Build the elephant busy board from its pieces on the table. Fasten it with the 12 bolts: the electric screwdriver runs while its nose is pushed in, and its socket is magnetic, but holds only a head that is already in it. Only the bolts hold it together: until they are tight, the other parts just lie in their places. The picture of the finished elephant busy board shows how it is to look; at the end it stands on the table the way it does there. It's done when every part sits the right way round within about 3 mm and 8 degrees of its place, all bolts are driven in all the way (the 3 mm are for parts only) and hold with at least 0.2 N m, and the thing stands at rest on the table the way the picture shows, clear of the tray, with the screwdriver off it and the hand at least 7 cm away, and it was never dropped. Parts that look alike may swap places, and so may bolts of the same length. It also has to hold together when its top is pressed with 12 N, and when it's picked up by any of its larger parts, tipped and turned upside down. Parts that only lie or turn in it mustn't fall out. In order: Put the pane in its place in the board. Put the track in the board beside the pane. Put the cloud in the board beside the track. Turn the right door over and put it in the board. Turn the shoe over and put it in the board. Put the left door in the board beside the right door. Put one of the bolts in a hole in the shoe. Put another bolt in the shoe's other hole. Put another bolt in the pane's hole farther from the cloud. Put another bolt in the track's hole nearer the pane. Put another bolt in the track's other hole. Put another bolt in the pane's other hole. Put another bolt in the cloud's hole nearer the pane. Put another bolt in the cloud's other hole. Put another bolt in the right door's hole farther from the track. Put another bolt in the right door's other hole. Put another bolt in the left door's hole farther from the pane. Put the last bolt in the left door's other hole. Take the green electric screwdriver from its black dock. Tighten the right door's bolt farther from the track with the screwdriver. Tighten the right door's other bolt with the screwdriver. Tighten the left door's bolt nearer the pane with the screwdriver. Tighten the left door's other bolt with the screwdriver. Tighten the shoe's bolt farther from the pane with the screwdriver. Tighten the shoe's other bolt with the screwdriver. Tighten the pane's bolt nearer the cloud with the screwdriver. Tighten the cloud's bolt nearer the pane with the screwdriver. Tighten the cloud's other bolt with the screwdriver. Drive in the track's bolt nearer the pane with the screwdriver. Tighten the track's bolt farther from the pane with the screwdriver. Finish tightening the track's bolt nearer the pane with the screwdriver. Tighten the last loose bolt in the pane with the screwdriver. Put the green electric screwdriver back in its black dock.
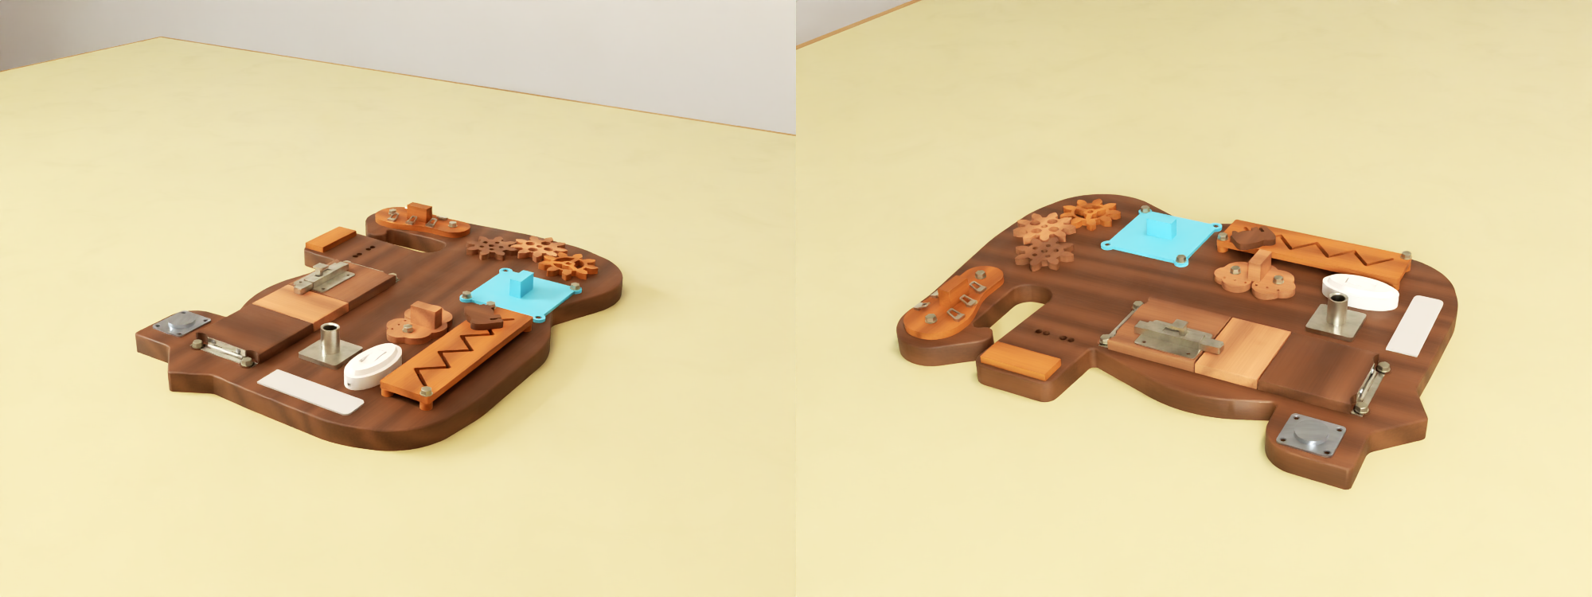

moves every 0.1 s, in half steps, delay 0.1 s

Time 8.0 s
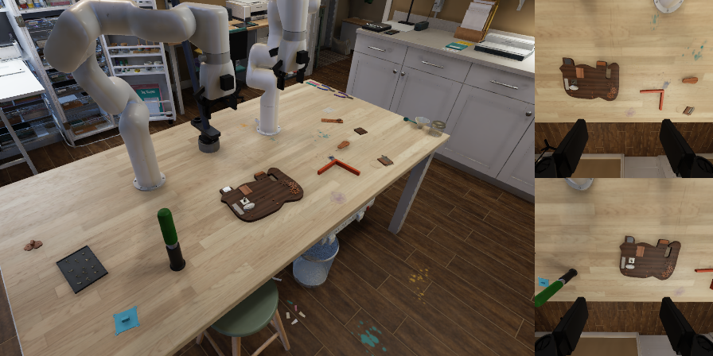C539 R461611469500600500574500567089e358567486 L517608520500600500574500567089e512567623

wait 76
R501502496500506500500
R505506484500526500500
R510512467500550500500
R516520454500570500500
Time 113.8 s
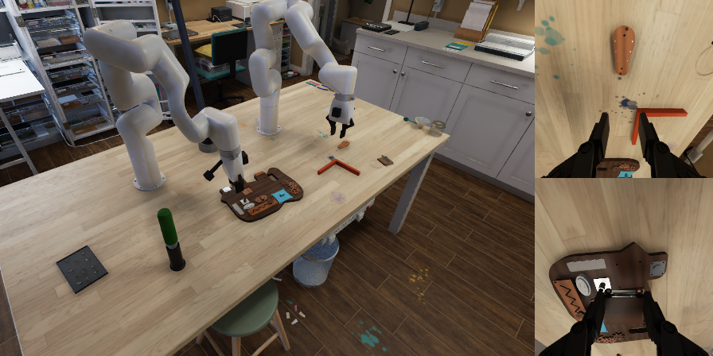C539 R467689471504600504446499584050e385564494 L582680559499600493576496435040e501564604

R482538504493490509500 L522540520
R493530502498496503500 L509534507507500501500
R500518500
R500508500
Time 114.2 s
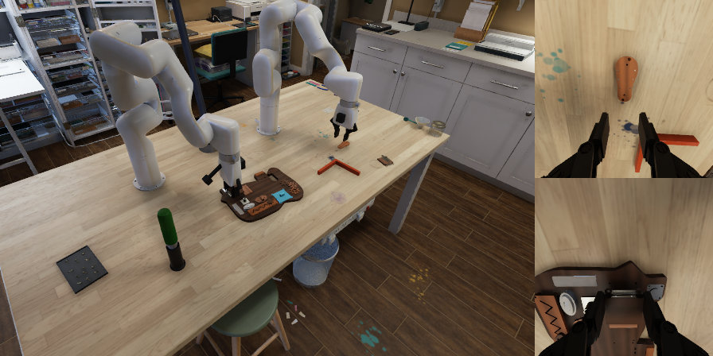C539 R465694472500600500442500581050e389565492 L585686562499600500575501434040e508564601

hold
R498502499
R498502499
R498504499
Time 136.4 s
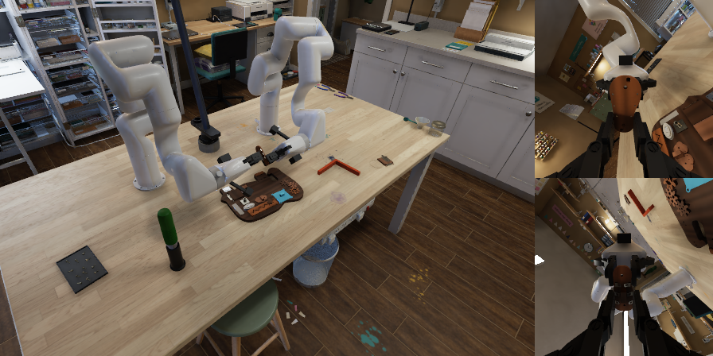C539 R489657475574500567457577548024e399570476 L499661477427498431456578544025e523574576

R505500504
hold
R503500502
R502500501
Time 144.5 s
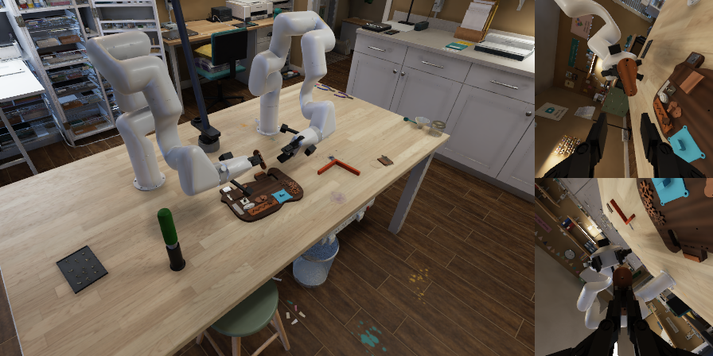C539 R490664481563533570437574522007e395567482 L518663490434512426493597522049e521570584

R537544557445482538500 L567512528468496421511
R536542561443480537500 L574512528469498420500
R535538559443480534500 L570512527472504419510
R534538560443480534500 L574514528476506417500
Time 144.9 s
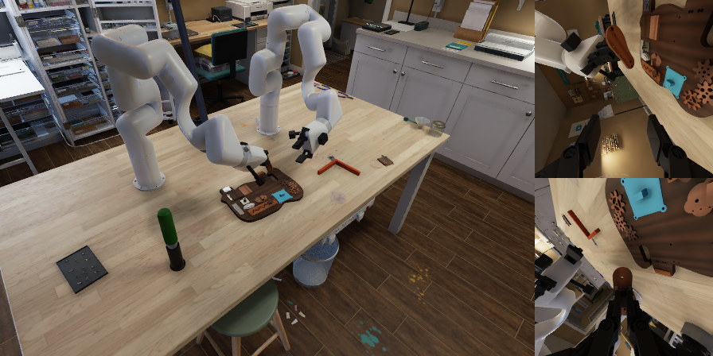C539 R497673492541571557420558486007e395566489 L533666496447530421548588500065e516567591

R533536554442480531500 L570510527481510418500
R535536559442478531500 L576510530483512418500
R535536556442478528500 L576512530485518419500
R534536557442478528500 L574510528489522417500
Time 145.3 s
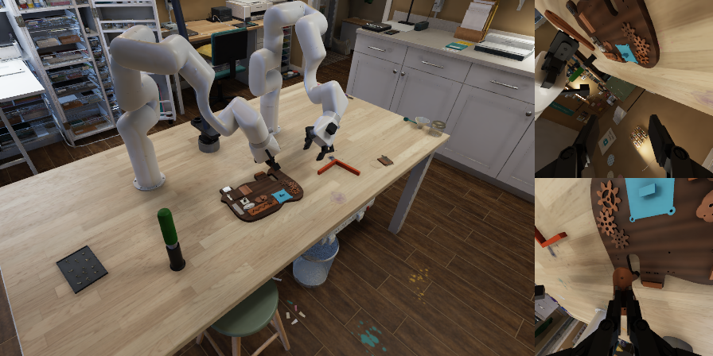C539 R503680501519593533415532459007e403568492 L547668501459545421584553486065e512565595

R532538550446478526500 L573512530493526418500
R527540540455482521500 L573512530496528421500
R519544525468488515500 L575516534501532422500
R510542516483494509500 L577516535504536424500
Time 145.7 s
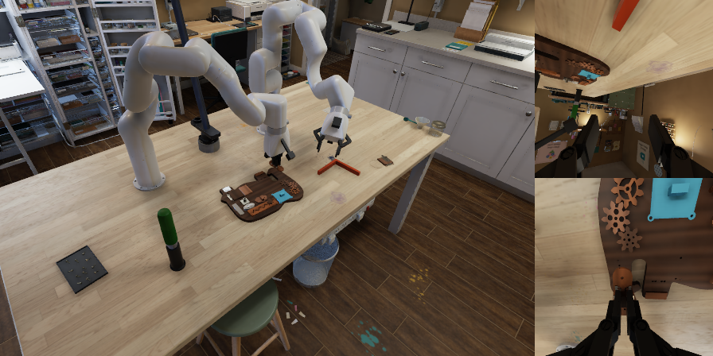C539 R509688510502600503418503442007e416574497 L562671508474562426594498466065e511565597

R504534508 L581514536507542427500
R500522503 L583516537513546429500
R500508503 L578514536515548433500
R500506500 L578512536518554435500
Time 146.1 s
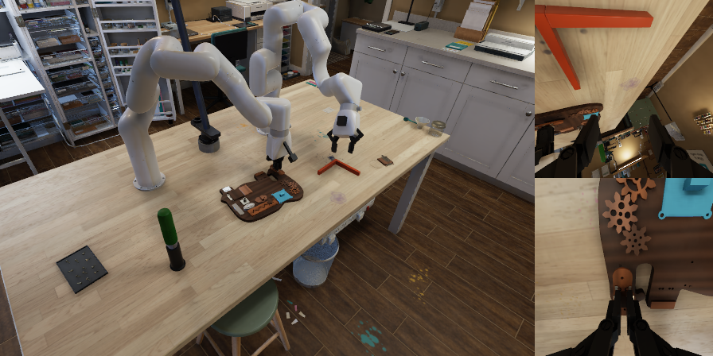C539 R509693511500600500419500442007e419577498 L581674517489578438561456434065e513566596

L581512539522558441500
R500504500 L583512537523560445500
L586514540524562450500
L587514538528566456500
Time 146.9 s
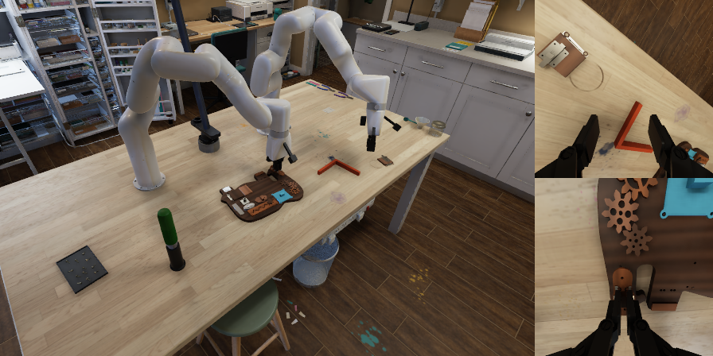C539 R509693511500600501419500442007e420577498 L613679531501596473459476412065e529572588

L580514538530572485500
L572512534527568491500
L562512531524560496500
L557514527521552496500
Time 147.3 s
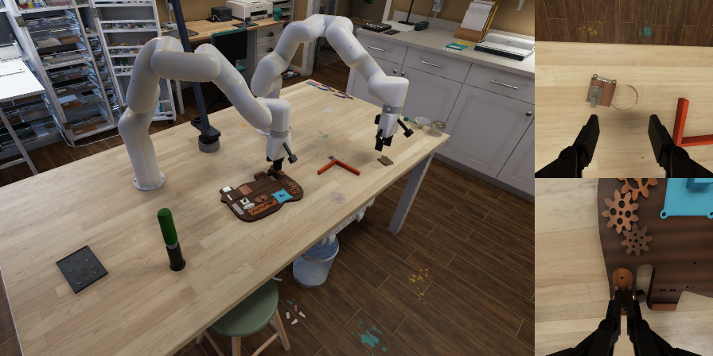C539 R509693511500600501419500442007e420577498 L628682538500600492420495440065e539579584

L545526523517542498500
L525538510510524500500
L512538504504510501500
hold
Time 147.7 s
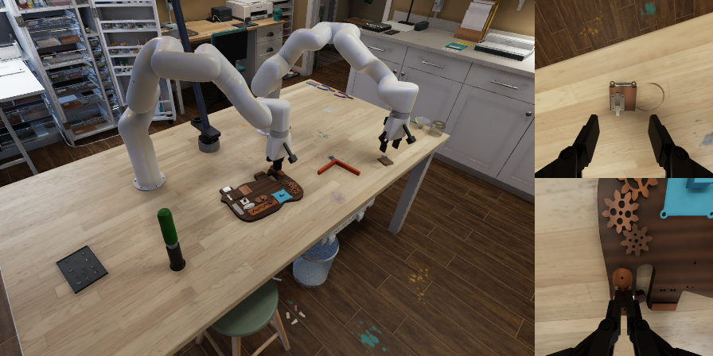C539 R509693511500600501419500442007e420577498 L635689542499600501410499457065e546585581

hold
hold
L498502499
hold
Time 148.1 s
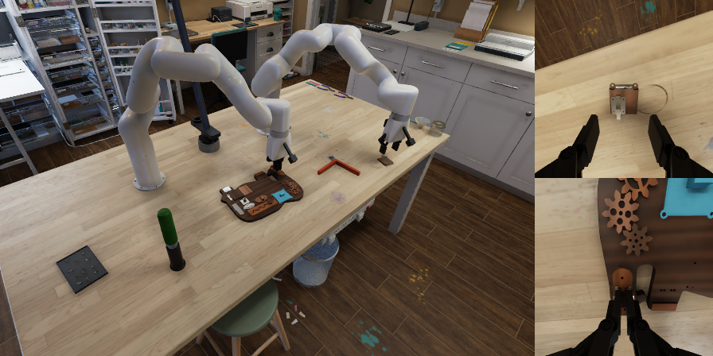C539 R509693511500600501419500442007e420577498 L635689541500600500410500457065e546585581

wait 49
R500502500
R500512500498498499500
R500522500
R499522502
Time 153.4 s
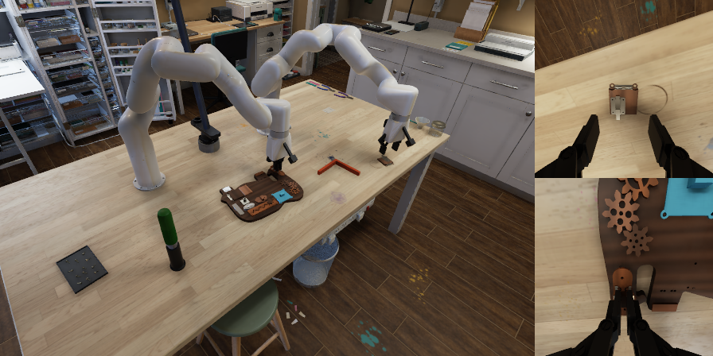C539 R509695511500600500419500441007e421578499 L635689541500600500410500457065e546585581

R502508501500500500500
hold
hold
hold
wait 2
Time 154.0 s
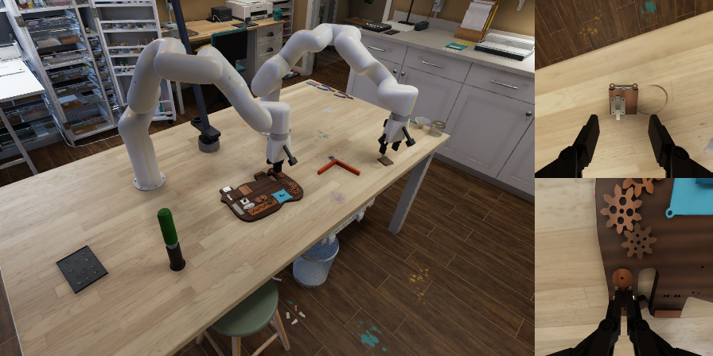C539 R509697511500600500419500441007e421578499 L635689541500600500410500457065e546585581

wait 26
L503516492
L509538482
L507552478500502500500
R500502500 L505546484
L507530491
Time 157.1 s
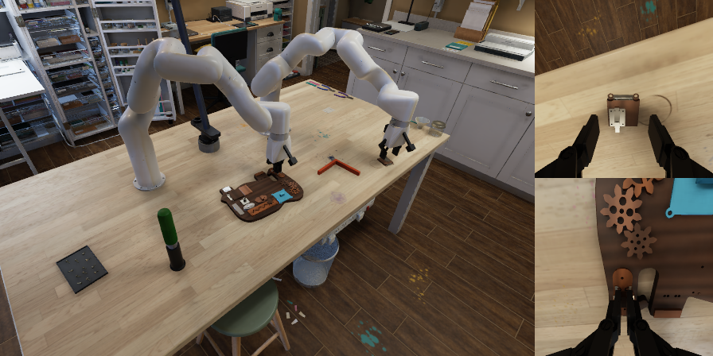C539 R509697511500600500419500441007e421578499 L637697538500600500409500458065e550590578

L502526497
L501518498
L501510498
hold
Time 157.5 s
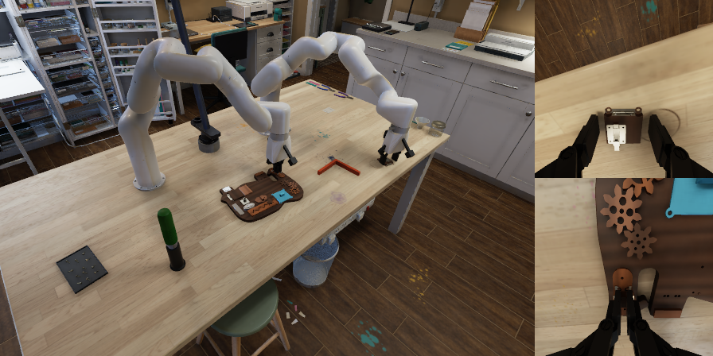C539 R509697511500600500419500441007e421578499 L637701537500600500409500458065e551592577

L498504499
hold
L500502500
hold
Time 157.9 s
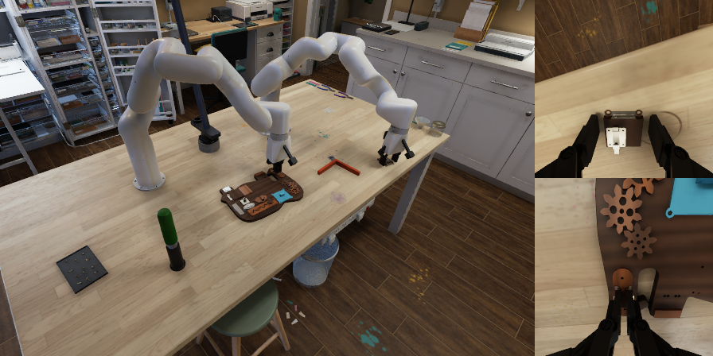C539 R509697511500600500419500441007e421578499 L637702537500600500409500458065e551592577

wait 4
L500500500500500500474
hold
hold
hold
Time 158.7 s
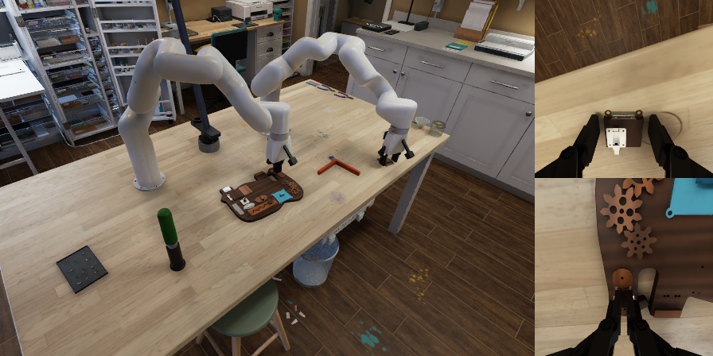C539 R509697511500600500419500441007e421578499 L637702537500600500409500458051e551592577

hold
hold
hold
hold
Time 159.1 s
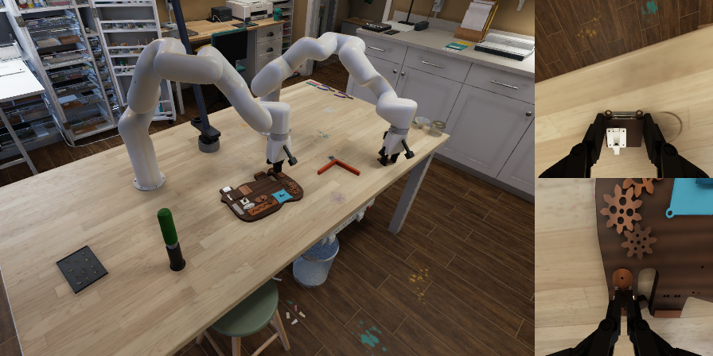C539 R509697511500600500419500441007e421578499 L637702537500600500409500458050e551592577

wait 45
R500502500500500500514
R500502500500500500508
hold
hold
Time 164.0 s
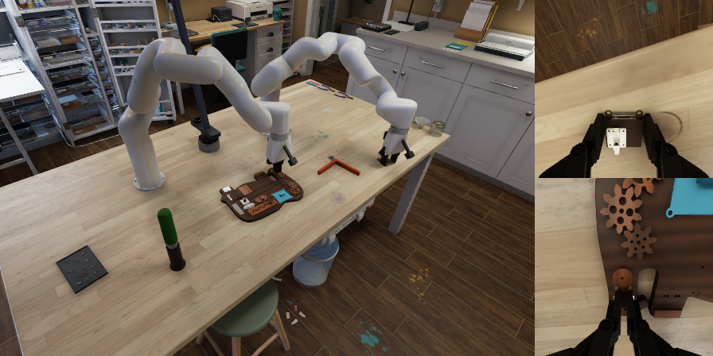C539 R509697511500600500419500441010e422578499 L637702537500600500409500458050e551592577

hold
hold
L500494500
L500472500
L494450498500496500500
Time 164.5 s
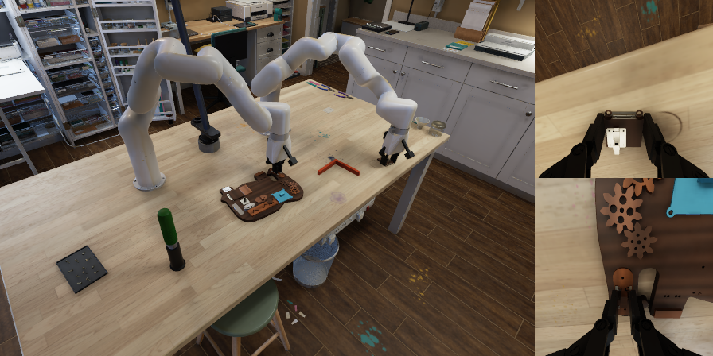C539 R509697511500600500419500441015e422578499 L637701537500600500409500458050e551591577

L470440489500488500500
R500498500 L438454482502480501500
R500492500 L413468472500472500500
R500482500 L404478470500466500500
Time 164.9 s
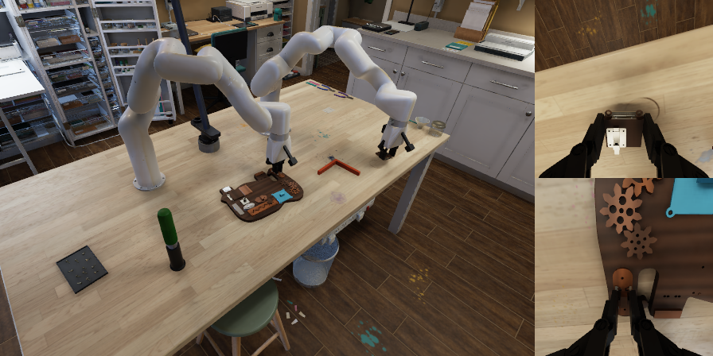C539 R509697511500600500419500441015e421578499 L628691534500600500414500449050e541583579

R500468500 L396492471500464500500
R497460498500502500500 L391500467502464501500
R483456486500510500500 L392500466502464501500
R461464469500518500500 L396498467500464500500
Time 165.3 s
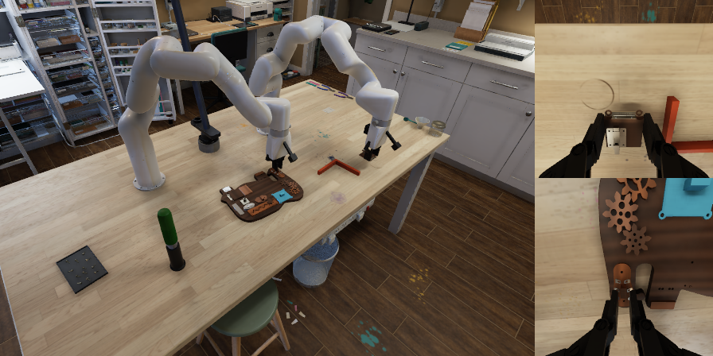C539 R509690510500600500419500442015e417575498 L607689528500600500430500429050e529575580

R435478446500530500500 L390500464499464502500
R420496434500538500496 L387502462500464500500
R409508431500540500500 L394502467502464501500
R411502432498540499495 L392500466500464500500
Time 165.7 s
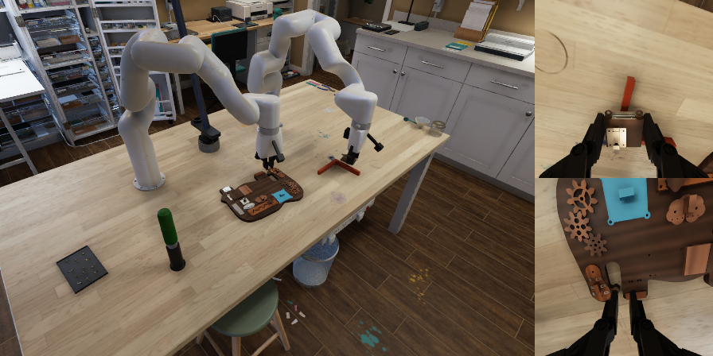C539 R493687498501600500407500464010e404568496 L582689520500600500454500411050e520570582

R407500427498540499500 L389500463499464502500
R405502430500538500500 L392500463500464500500
R403502429500538500500 L393500461500462500500
R409502428500536500500 L393500461500464500500
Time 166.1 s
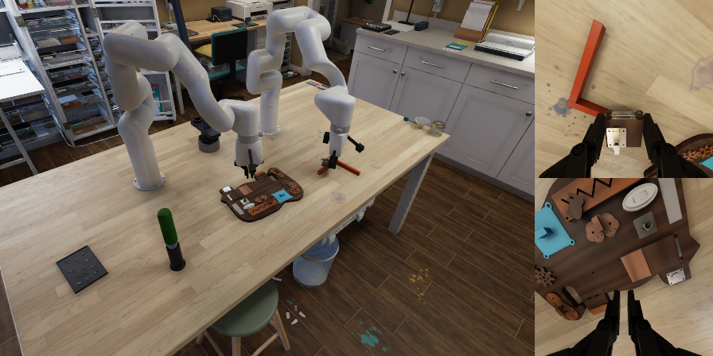C539 R474687483502600499400501491010e388564494 L560689512500600500478500402050e512568584

R410504424500534500500 L390500464499464502500
R417506421500534500500 L395498465499464502500
R428504417497532500500 L396498466500464503500
R433502411497532500500 L395498465502462501500
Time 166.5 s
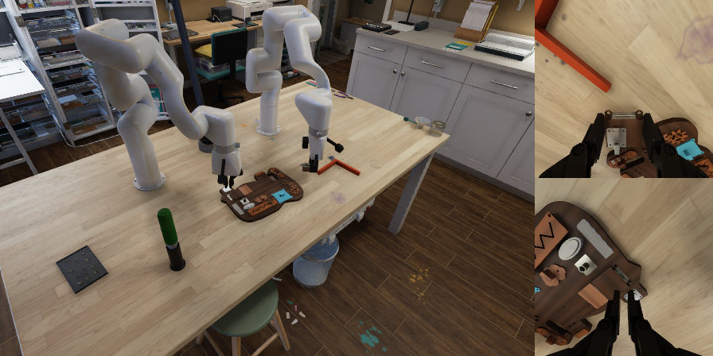C539 R458688470502600499401502513010e376564494 L541689506499600500501500400050e508567585

R439502406497530500500 L397496462500462500500
R440504404499528502500 L397498462500464500500
R441504407499524502500 L397498462500464500500
R432504408499524502500 L393498461499464502500
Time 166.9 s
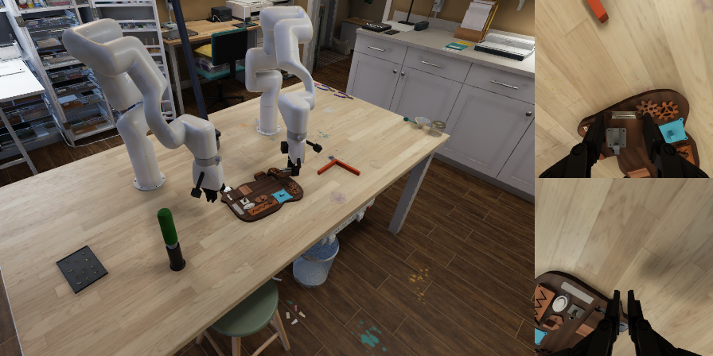C539 R444688448501600497406502535010e373564494 L517689498499600500530500405050e504567583

R427504414499522502500 L393498464500464500500
R421502417497520500500 L396500467500464500500
R417502424497518500500 L407506470500470500500
R412504430499516502500e485502496 L435520479500476500500
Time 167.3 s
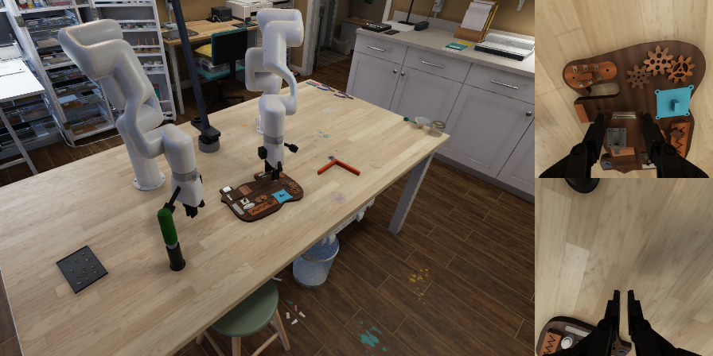C539 R430689433501600496412502547010e371564494 L498689491500600500551500414050e500569578

R407506437498516503500 L463530489499486502500
R401506442498516503500 L482532496499494502500
R397506449498516503500 L496524502
R395504455499514502500 L499512502
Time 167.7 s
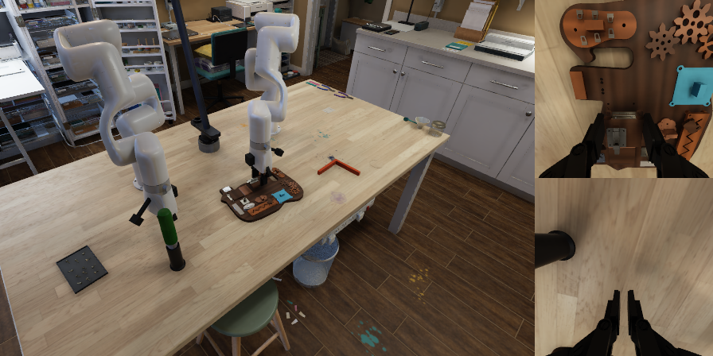C539 R408690419499600495418501558010e369564493 L491695490499600500558501419050e499571573

R393504461499512502500 L498504499
R395504465499512502500 L499504502
R395504462499510504500 L499502502500498500500
R397502456499510504500 L500502503
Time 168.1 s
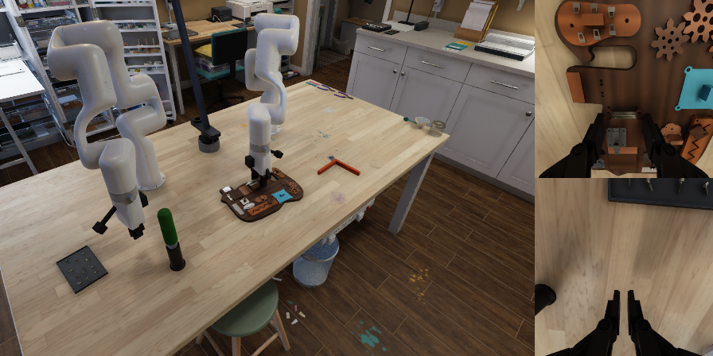C539 R386691411497600495424501565010e368564493 L490696490499600500559501419050e499571573

R403502449
R411504445499506502500
R431502448499504502500
R453502463
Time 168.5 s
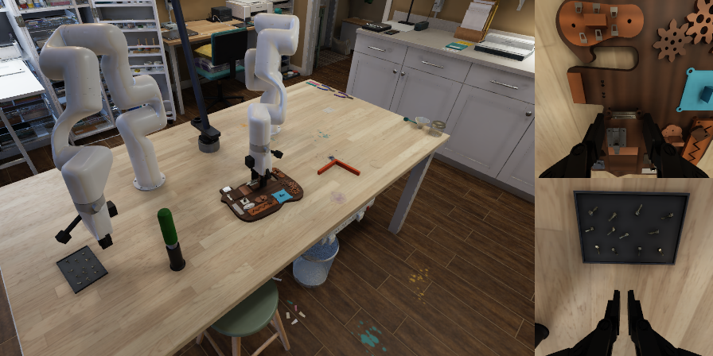C539 R369691402496600495426500568010e375565484 L490696490499600500559500419050e499571573

R475500477
hold
hold
hold
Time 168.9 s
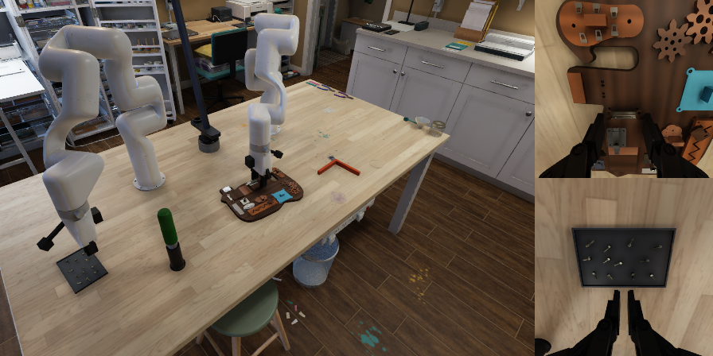C539 R364691398496600495427500568010e377565481 L490696490499600500559501419050e499571573

hold
hold
hold
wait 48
L498506499
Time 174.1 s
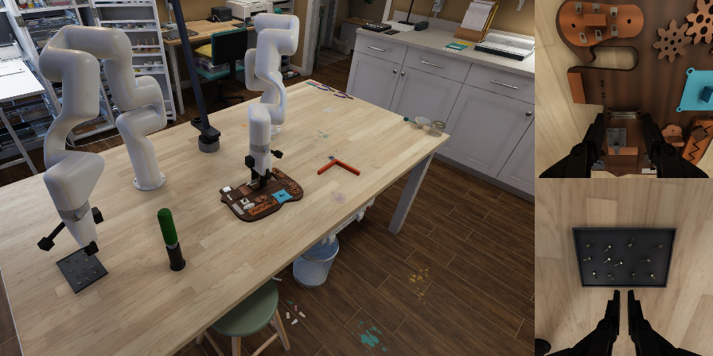C539 R365692398496600495427500568010e377565481 L490696490499600500559500419050e499571573

L497514500
L496522502499500502500
L499514502
hold
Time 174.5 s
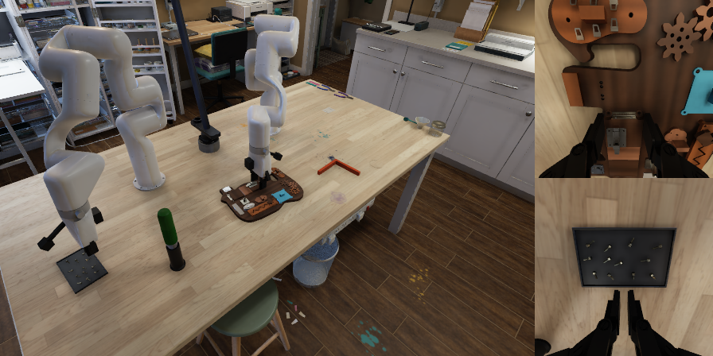C539 R365692398496600495427500568010e377565481 L490699490498600499559500419050e499572571

L500502500
hold
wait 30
R493502502509500495500
R488506506521500486500
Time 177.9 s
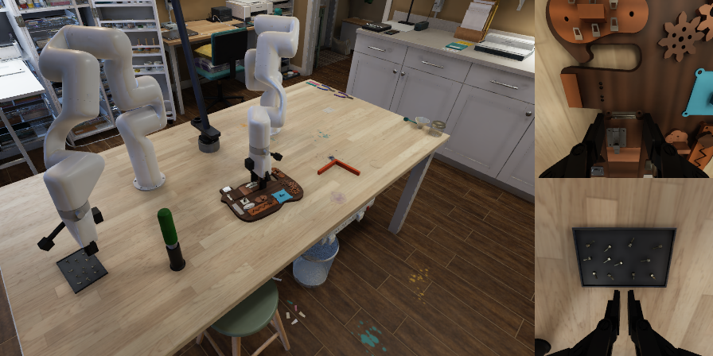C539 R364692399497600497427499568010e378565480 L490699490499600499559500419050e499572571

R485508506529498477500
R486510504532498469500
R488508503527498473500
R492508501519498479500e523526442
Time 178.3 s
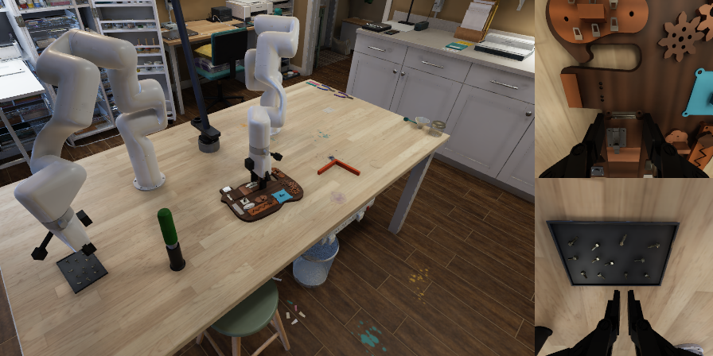C539 R361694400514598517426499567010e385569468 L490699490499600499559500419050e499572571

R496506502511500489500
hold
R498500499501500498500
R500500500
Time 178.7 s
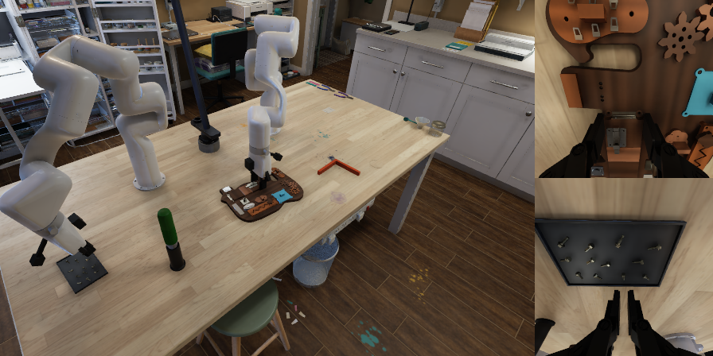C539 R361694400519596522425500566010e387572463 L490699490499600499559500419050e499572571

hold
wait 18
R500504500
R500514500
R500524500
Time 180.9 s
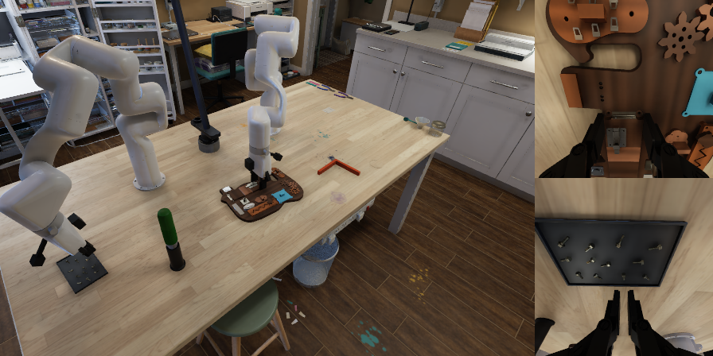C539 R361696400519596522425499566010e387572462 L490699490499600499559500419050e499572571

R498522499
R498516499
R500510497
R503510500
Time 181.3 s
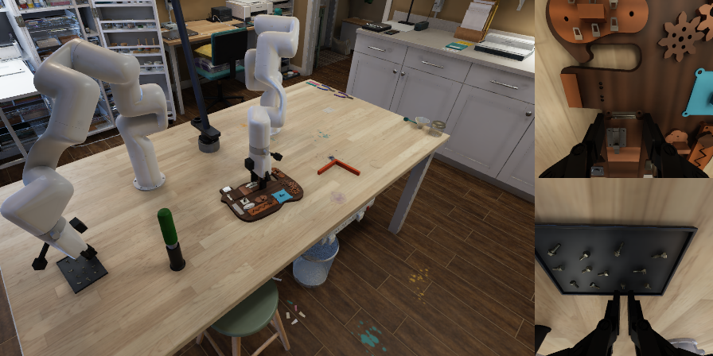C539 R361699400519596522425500566010e388574459 L490699490499600499559500419050e499572571

R500506500
R499504502
R500502500
R502502501
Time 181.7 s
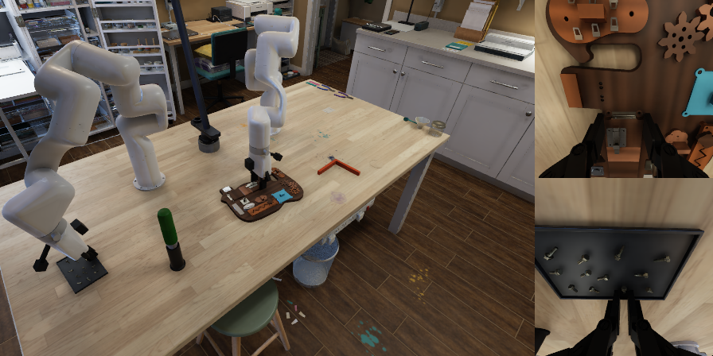C539 R361700400519596522425500566010e388574459 L490699490499600499559500419050e499572571

R502502501
hold
R500502500
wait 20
R500502500500500500495
R500502500500500500495
R500502500500500500495
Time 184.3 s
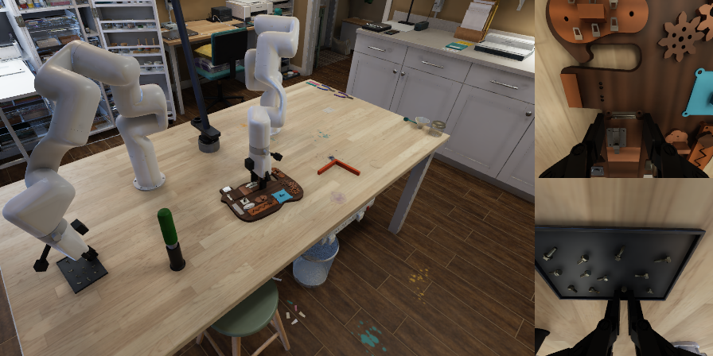C539 R361700400519596522425500566010e388574459 L490699490499600499559500419050e499572571

R500502500500500500493
R500496500
hold
R500502500
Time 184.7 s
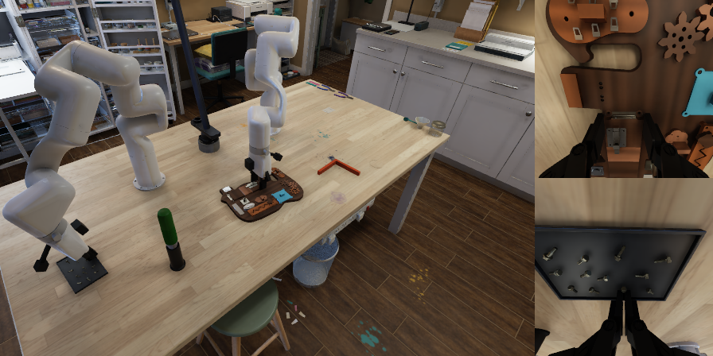C539 R361700400519596522425500566002e388574459 L490699490499600499559500419050e499572571

hold
hold
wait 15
L500502500500500500515
L500502500500500500508
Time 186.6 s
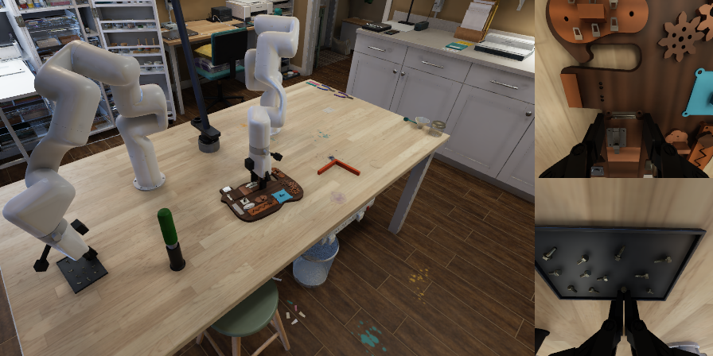C539 R361700400519596522425500566002e388574459 L490699490499600499559500419050e499572571

hold
hold
R500496500500498500500
R503476502498492499500
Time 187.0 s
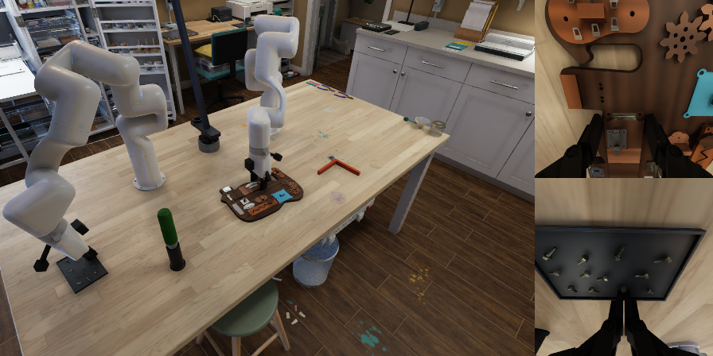C539 R361700400519596522425500566002e388574459 L490699490499600499559500419058e499572571

R513456506494480495500
R534454514484454488500
R554468525476430481500 L500498500
R565480531472416478500 L500490500
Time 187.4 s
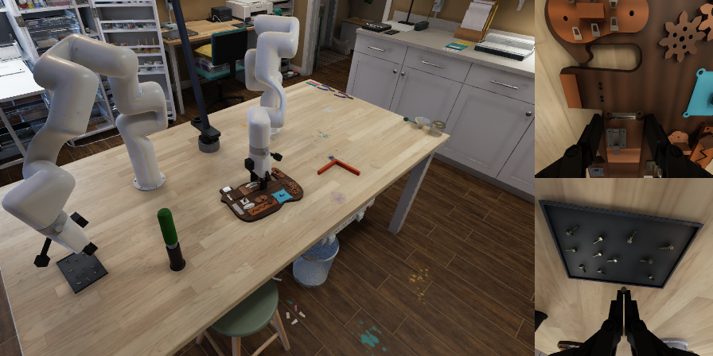C539 R365693402520596519412509547002e383568471 L490699490499600499559500419058e499572571

R566484529469412478500 L500480500
R571488533469412478500 L500468500
R578488534469410478500 L499458502500500503500
R579488532469412478500 L492442501493504512500
